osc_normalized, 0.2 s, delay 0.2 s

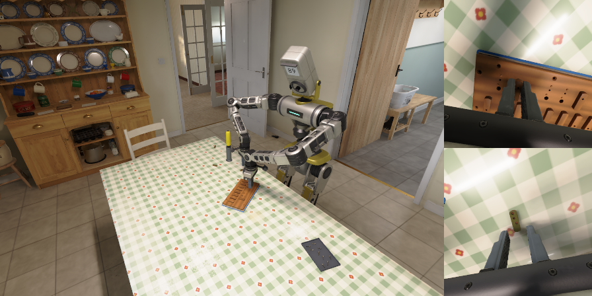R 279 -248 35, 0 0 -100, -22 -98 0, 28. L 391 -39 41, -1 0 -100, 87 50 -1, 11. Base. Camera 1137 885 936, -46 -76 -47, -84 54 -5

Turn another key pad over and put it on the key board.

[0.001, 0.006, -0.052, 0.000, 0.000, 0.000, 0.49, -0.002, -0.003, -0.016, 0.000, 0.000, 0.000, 1.00, 0.000, 0.000, 0.000]
